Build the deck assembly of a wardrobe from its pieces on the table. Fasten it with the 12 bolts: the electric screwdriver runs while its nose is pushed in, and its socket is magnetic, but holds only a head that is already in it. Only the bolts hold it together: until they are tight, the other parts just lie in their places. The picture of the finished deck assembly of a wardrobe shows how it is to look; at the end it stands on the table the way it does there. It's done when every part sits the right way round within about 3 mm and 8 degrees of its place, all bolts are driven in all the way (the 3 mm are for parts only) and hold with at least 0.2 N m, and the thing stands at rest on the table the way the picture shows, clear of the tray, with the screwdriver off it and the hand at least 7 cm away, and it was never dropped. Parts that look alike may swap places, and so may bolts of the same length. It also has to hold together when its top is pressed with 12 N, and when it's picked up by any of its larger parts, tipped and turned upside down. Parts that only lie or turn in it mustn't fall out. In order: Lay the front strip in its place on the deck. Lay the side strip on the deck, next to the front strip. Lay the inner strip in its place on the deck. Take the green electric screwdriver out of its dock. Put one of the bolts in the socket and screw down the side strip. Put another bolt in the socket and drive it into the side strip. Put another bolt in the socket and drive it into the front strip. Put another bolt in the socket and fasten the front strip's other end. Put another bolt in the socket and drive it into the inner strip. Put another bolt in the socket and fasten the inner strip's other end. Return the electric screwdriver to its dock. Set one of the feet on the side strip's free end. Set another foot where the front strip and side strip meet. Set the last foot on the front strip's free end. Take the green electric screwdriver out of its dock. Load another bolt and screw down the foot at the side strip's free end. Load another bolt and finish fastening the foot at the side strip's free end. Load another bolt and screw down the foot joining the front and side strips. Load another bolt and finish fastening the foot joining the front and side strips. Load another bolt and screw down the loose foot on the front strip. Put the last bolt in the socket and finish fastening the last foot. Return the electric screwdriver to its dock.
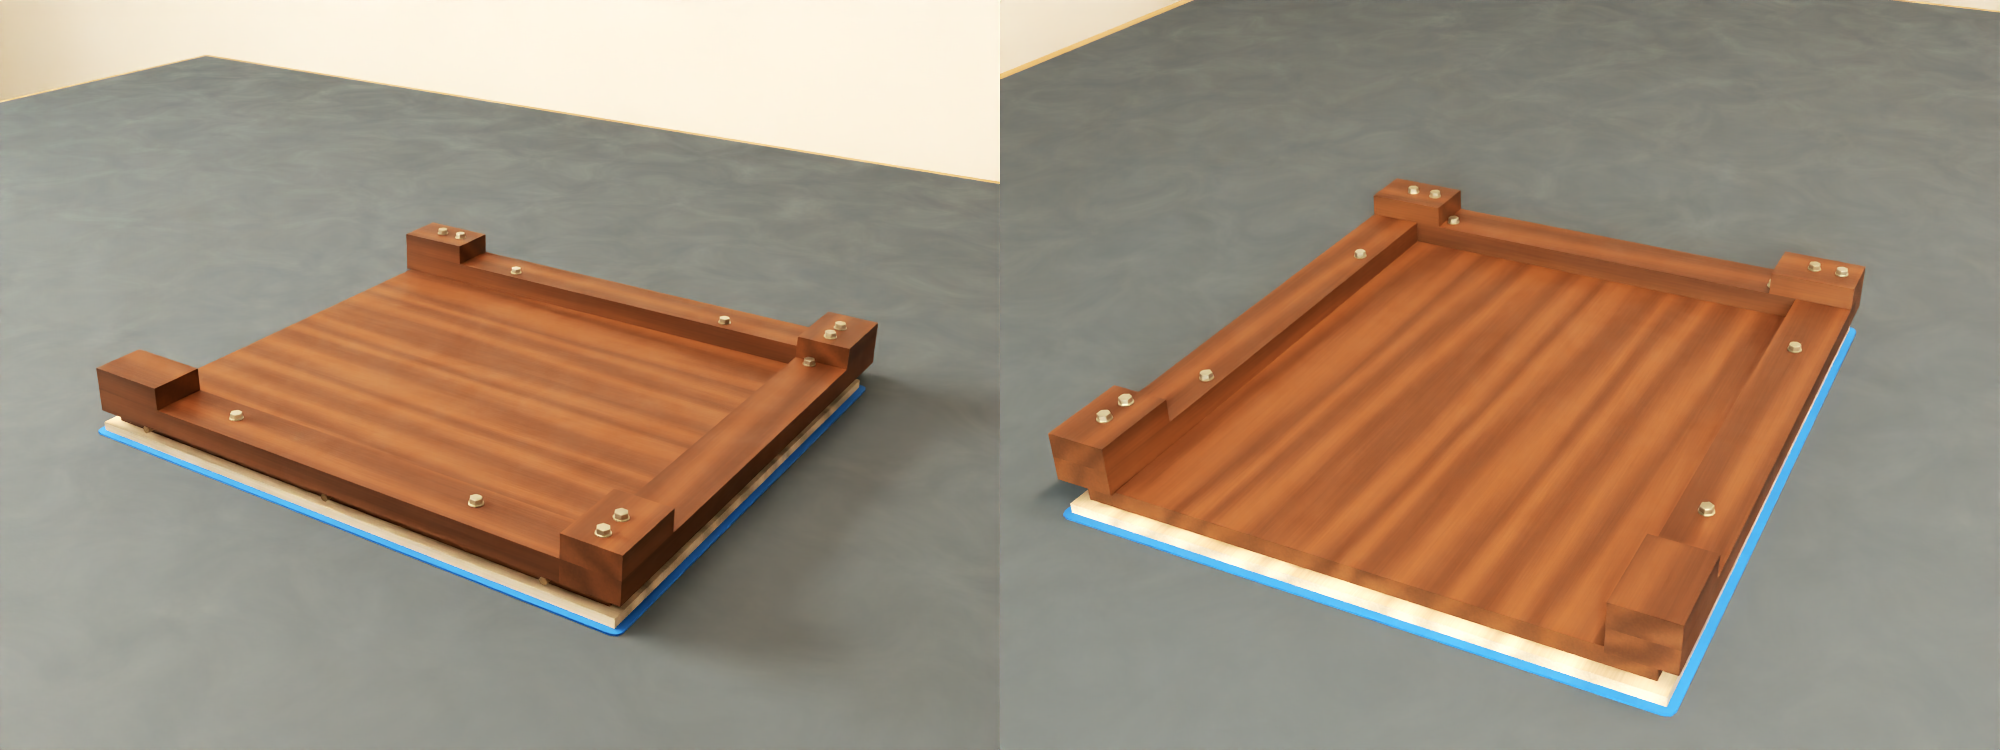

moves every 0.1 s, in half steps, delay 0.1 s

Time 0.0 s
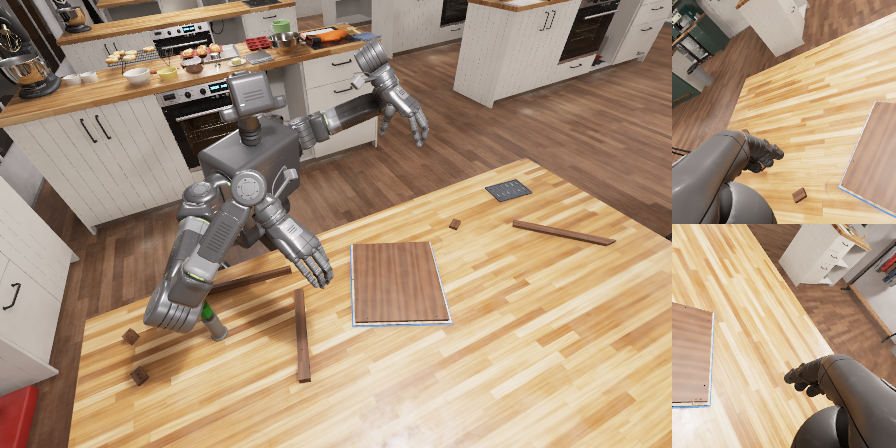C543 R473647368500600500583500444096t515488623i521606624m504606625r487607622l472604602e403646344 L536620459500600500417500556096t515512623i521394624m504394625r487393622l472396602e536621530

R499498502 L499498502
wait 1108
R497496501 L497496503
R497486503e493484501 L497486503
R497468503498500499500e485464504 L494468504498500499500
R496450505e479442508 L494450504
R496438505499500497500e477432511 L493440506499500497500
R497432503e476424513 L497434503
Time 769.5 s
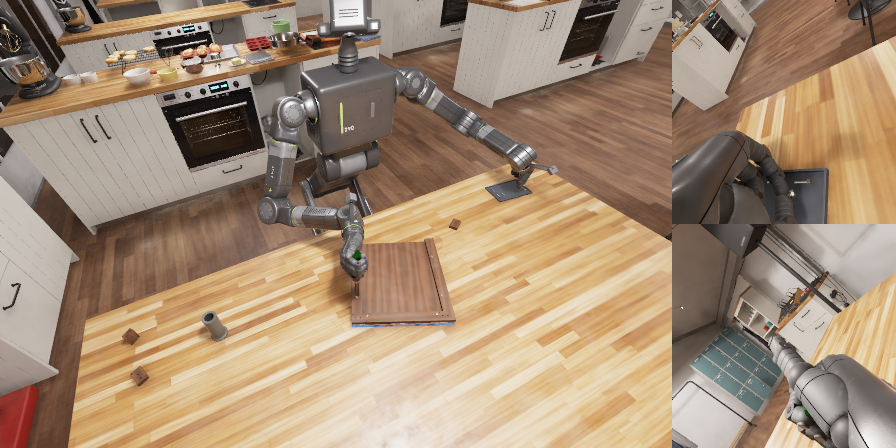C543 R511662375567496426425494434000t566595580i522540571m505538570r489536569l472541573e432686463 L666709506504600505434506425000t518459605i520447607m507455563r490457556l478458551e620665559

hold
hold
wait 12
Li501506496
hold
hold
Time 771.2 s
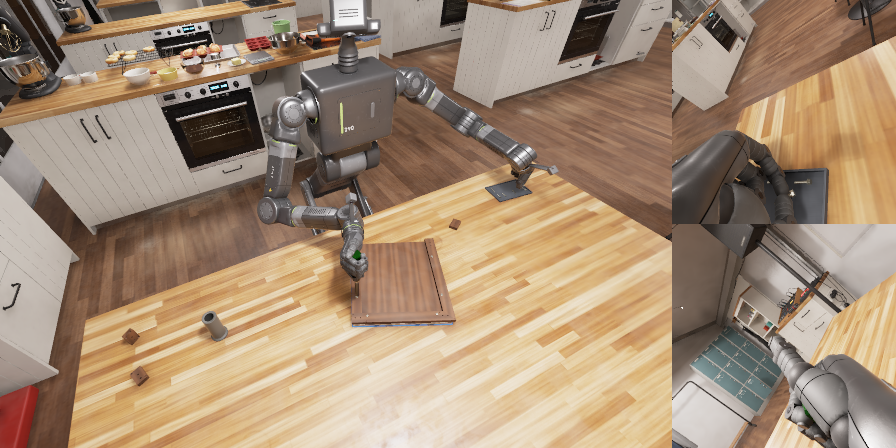C543 R511662375567496426425494434000t566595580i522540571m505538570r489536569l472541573e432686463 L666709506504600505434506425000t518459605i520447607m507455563r490457556l478458551e620665559

R498494499 L496494498
R497488501 L495486497497500501500
R499476502 L488480492493504501500t501497499
R504464506500498500500 L481476489489508504500
R511450514500496500500 L470474484484512506500
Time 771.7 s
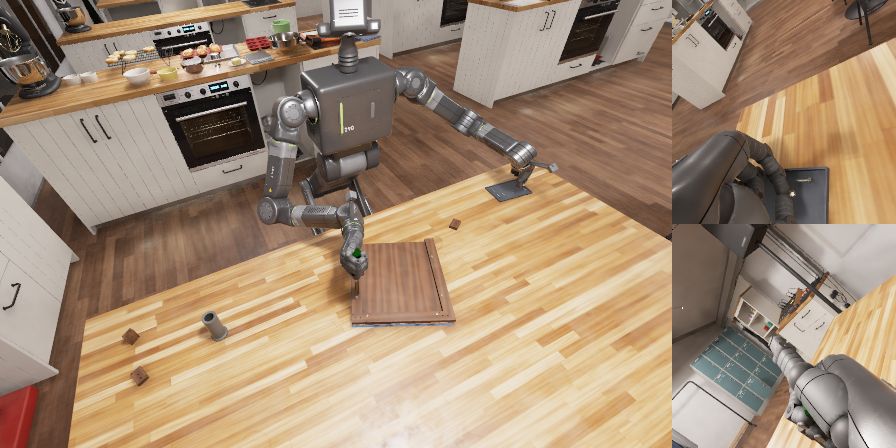C543 R511660376567496426425494434000t566595580i522540571m505538570r489536569l472541573e432685463 L665707505503600502433504426000t518459605i520447607m507455563r490457556l478458551e620664559

R520438524502494501500 L459470479478516510500
R532430537502492501500 L449470472473520510500
R544428549500488500500 L443474465470524513500e490500531
R551428556500486500500 L441476462470526513500
R557428559500484500500e540490475 L441476462469526514500
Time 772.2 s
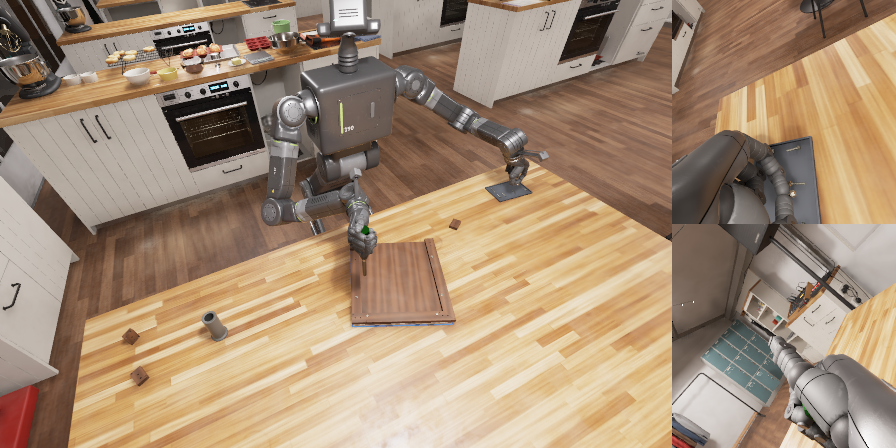C543 R519645384571496430430495429000t566595580i522540571m505538570r489536569l472541573e436684459 L654701498493598483423484439000t518459605i520447607m507455563r490457556l478458551e618664566

R557428559500484500500 L442476463467524514500
R558426560499484502500 L442476463467524514500
R558426560501484503500 L441474460467526514500
R558426560502484501500 L441474460467526514500
R558428560502484501500 L440476459467524514500
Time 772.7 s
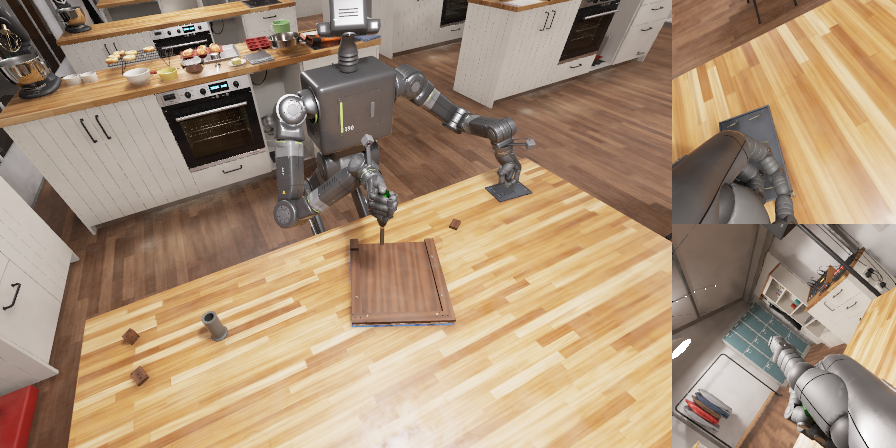C543 R533628398580496440440494420000t566595580i522540571m505538570r489536568l472541573e449682454 L640695488477589461415462463000t518459605i520447607m507455563r490457556l478458551e614667571

R558426560500484500500 L438478458467524514500
R558426562500484500500 L437478460468526512500
R558428562500484500500 L439478461468526512500
R556430561499484502500 L439478461467526514500
R554432555499484502500 L438478458469524514500e475522502
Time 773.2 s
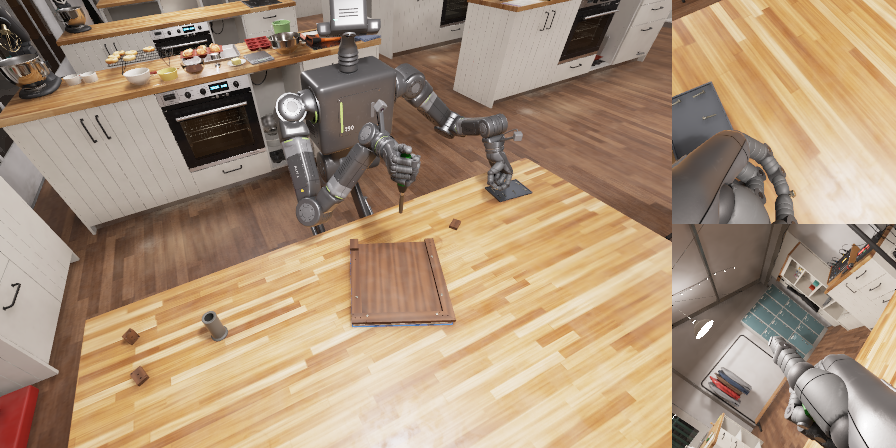C543 R548611414587496450450495413000t566595580i522540571m505538570r489536568l472541573e469677449 L625690479459573446416447493000t518459605i520447607m507455563r490457556l478458551e607673573

R546438548500486500500 L438478458467524514500
R539448540502488501500e556456484 L437478460468524512500
R527462532502492501500e535458476 L439480461467526514500
R518472524500494500500e520462476 L440480459467526514500
R509486513 L440482457467526514500
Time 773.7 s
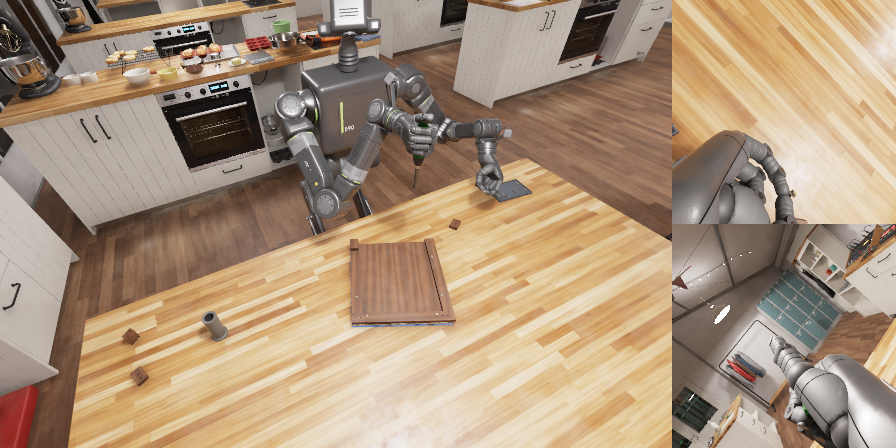C543 R558599424591496459459495409000t566595580i522540571m505538570r489536568l472541573e484667445 L610684469440552440424440525000t519459605i520447607m507455563r490457556l478458551e600679572

L437480456467524514500
L435480455466524511500
L430482455466522511500
L426482455465520510500i500506495
L422482453463518509500
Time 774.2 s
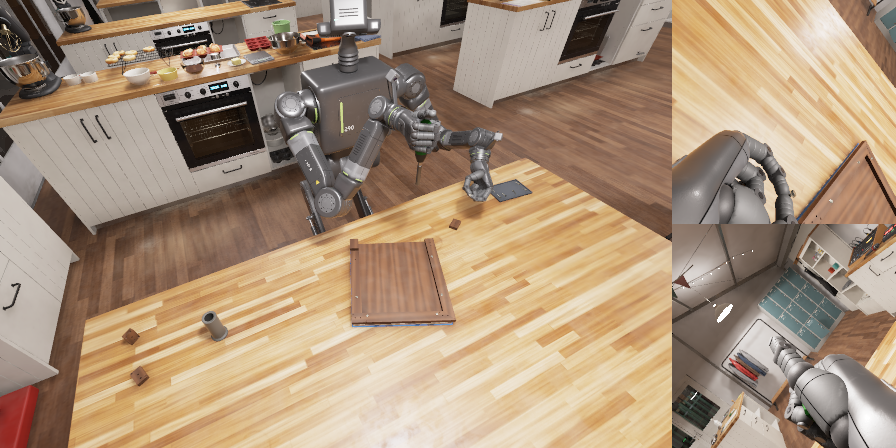C543 R560598425592496460460495409000t566595580i522540571m505538570r489536568l472541573e485665444 L594679459424529443438444555000t519459605i520447607m507455563r490457556l478458551e593685568

L421484453462516507500
L414486452461516504500i501505496
L409484449461516504500t500494497i501504499
L408484447461514504500
L522502514510496498500
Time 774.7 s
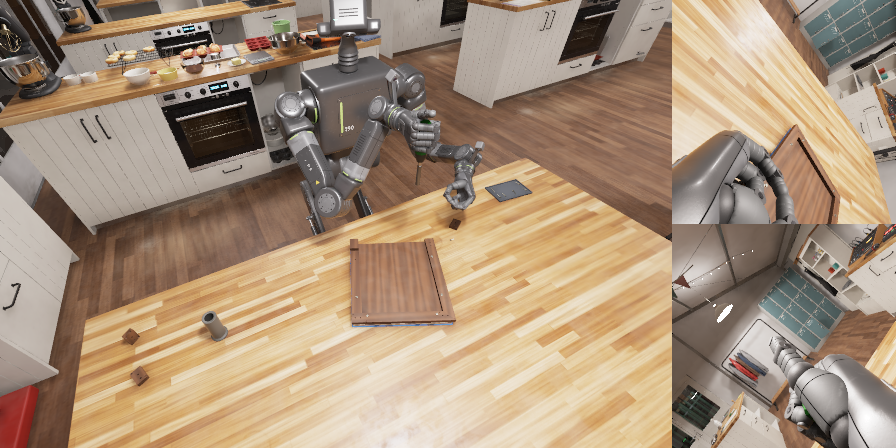C543 R559598425592496460460495409000t566595580i522540571m505538570r489536568l472541573e485665444 L574675447415508448450462578000t519459605i520448606m507455563r490457556l478458551e581692562

L557508535
Li500505498
hold
L498498499502500501500t500494497
hold
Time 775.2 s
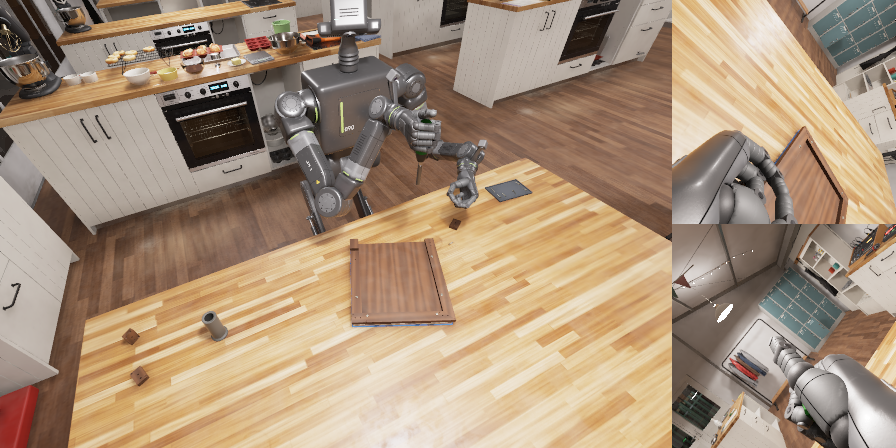C543 R560598426592496460460494409000t566595580i522540571m505538570r489536568l472541573e485665444 L579676450416512447447458573000t518459606i519449607m507455563r490457556l478458551e583691563

hold
hold
Li501505497
hold
hold
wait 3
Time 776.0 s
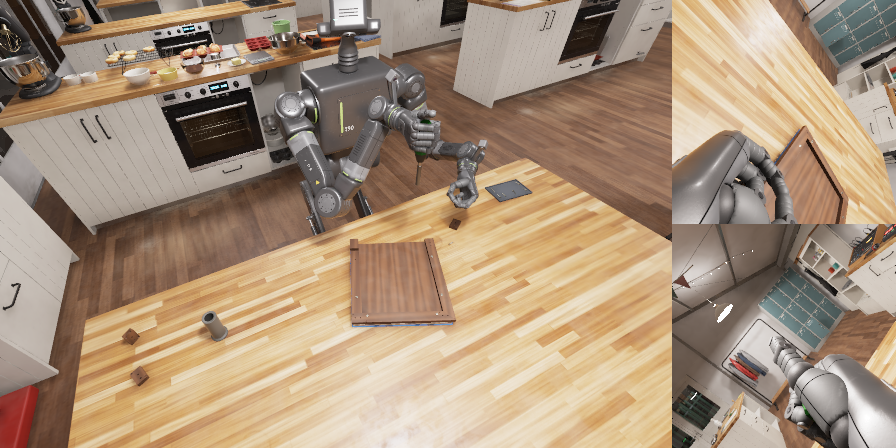C543 R560598425592496460460495409000t566595580i522540571m505538570r489536568l472541573e485665444 L579676450416512447447457573000t518458606i519448607m507455563r490457556l478458551e583691563

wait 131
L498500499500500496500t500496497i501503498m500500501r500501501l500500501
L497504497502502492500t500501499i500498500m500500504r500501502l500500503
L498508495504506482500t499507501i499493501m500500507r500504506l501502506
L501514494505508474500t499508501i498492501m500502509r500502506l500502504e522494486
L503516493507510466500m500501508
L502520492509512462500t500503500m500501504r500500502l500500502
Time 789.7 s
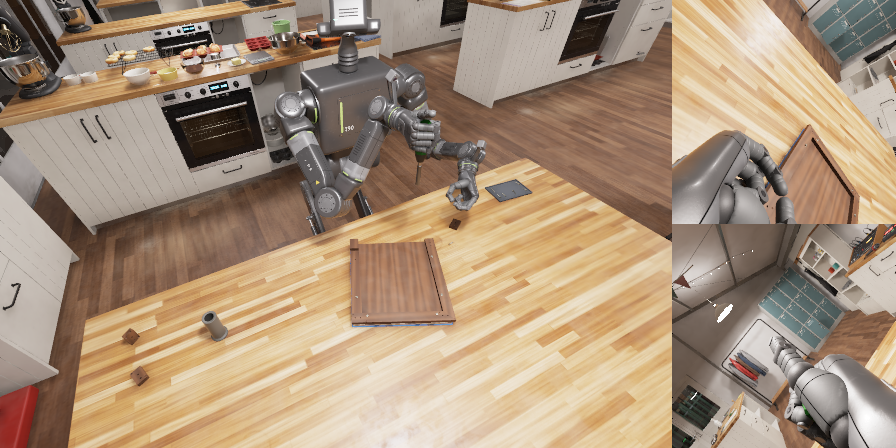C543 R560598425592496460460495409000t566595580i522540571m505538570r489536568l472541573e485665444 L579678449416522449445461574000t518463606i519443607m507456569r490460561l479460556e586690562

L502518490509512462500i500499500m500500502r500500502
L502520490509512460500r500500502
L502518490509512460500r500500502l500500502
L502518490509512460500r500500502
L501520489509512462500
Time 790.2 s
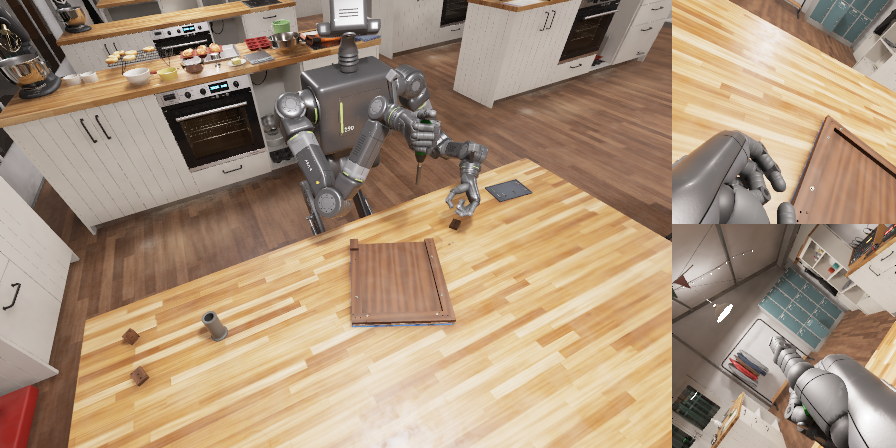C543 R560598425592496460460495409000t566595580i522540571m505538570r489536568l472541573e485665444 L580684448423550460442474577003t517466606i518440608m507457574r490460564l478460558e594687557

L501522489509512462500l501501501
L500522491509512460500
L500520491509512460500
L498520490508512459500
L499520488507512461500
